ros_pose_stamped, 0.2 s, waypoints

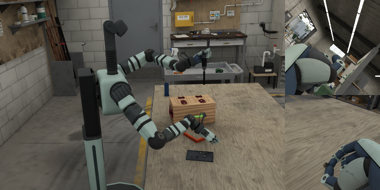R 582 -323 57, 67 10 -74, 14 -99 -1, 0, tips 16 34 90, 17 46 91, 6 38 53, -8 36 47. L 641 -99 529, 55 -78 30, -75 -62 -25, 0, tips 33 -53 86, 16 -30 65, 4 -27 62, -7 -25 56. Base. Camera -135 -1635 892, 20 92 -34, 97 -23 -5
right_pose: {position: {x: 0.5817, y: -0.3225, z: 0.0574}, orientation: {x: -0.930, y: -0.063, z: -0.360, w: 0.029}}
right_gripper: {position: 0.0000}
right_thumb: {thumb_x: 0.0159, thumb_y: 0.0340, thumb_z: 0.0896}
right_index: {index_x: 0.0168, index_y: 0.0455, index_z: 0.0909}
right_middle: {middle_x: 0.0055, middle_y: 0.0376, middle_z: 0.0529}
right_ring: {ring_x: -0.0083, ring_y: 0.0361, ring_z: 0.0471}
left_pose: {position: {x: 0.6406, y: -0.0990, z: 0.5286}, orientation: {x: 0.485, y: -0.341, z: 0.757, w: 0.274}}
left_gripper: {position: 0.0000}
left_thumb: {thumb_x: 0.0327, thumb_y: -0.0533, thumb_z: 0.0862}
left_index: {index_x: 0.0165, index_y: -0.0300, index_z: 0.0652}
left_middle: {middle_x: 0.0044, middle_y: -0.0271, middle_z: 0.0617}
left_ring: {ring_x: -0.0074, ring_y: -0.0248, ring_z: 0.0565}
base: {forward: 0.0000, left: 0.0000, turn_left: 0.000}

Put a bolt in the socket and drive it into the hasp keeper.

right_pose: {position: {x: 0.5966, y: -0.2929, z: 0.0814}, orientation: {x: -0.906, y: -0.105, z: -0.406, w: 0.050}}
right_gripper: {position: 0.0004}
right_thumb: {thumb_x: 0.0173, thumb_y: 0.0394, thumb_z: 0.0869}
right_index: {index_x: 0.0171, index_y: 0.0397, index_z: 0.0875}
right_middle: {middle_x: 0.0056, middle_y: 0.0374, middle_z: 0.0531}
right_ring: {ring_x: -0.0083, ring_y: 0.0356, ring_z: 0.0475}
left_pose: {position: {x: 0.6401, y: -0.1033, z: 0.5366}, orientation: {x: 0.494, y: -0.329, z: 0.763, w: 0.255}}
left_thumb: {thumb_x: 0.0283, thumb_y: -0.0635, thumb_z: 0.0799}
left_index: {index_x: 0.0166, index_y: -0.0362, index_z: 0.0425}
left_middle: {middle_x: 0.0049, middle_y: -0.0381, middle_z: 0.0449}
left_ring: {ring_x: -0.0058, ring_y: -0.0368, ring_z: 0.0415}
base: {forward: -0.0001, left: 0.0003, turn_left: 0.000}
